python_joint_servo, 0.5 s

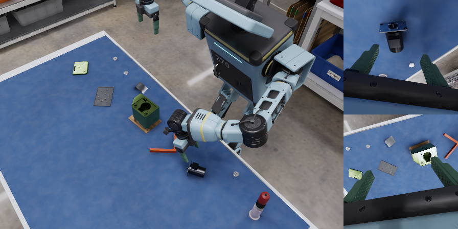R joints 12 125 40 115 -47 97 -137, 341 -326 479, 0 0 -100, 0 100 0, 110. L joints 109 23 -106 90 -91 93 -7, 476 159 129, -14 32 -94, -96 -27 5, 80. Torso joints 453. Base. Camera 1016 677 1329, -40 -48 -78, -78 63 1
right.servo_j([0.203, 2.178, 0.690, 1.999, -0.823, 1.694, -2.398])
right.gripper.move(0.110)
left.servo_j([1.911, 0.396, -1.855, 1.569, -1.584, 1.632, -0.125])
left.gripper.move(0.080)
torso.move(0.453)
base.move(0.000, 0.000, 0.000)

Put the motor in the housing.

left.servo_j([1.836, 0.415, -1.883, 1.466, -1.604, 1.595, 0.064])
left.gripper.move(0.074)
